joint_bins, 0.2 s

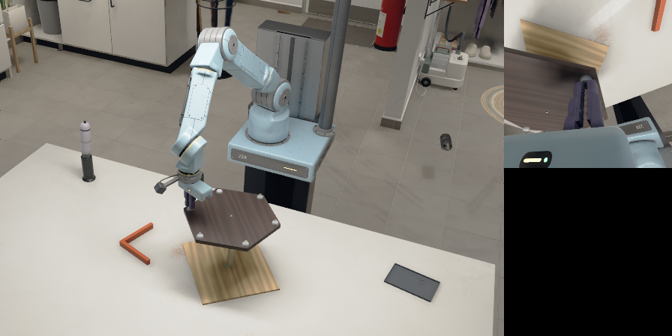R joints 17 44 20 92 -33 55 -162, 620 -44 221, 0 0 -100, -39 -92 0, 6. Torso joints 589. Base. Camera 1850 564 1266, -79 -27 -56, -36 93 6

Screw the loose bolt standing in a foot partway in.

128 128 128 127 128 128 127 1 128 128 128 128
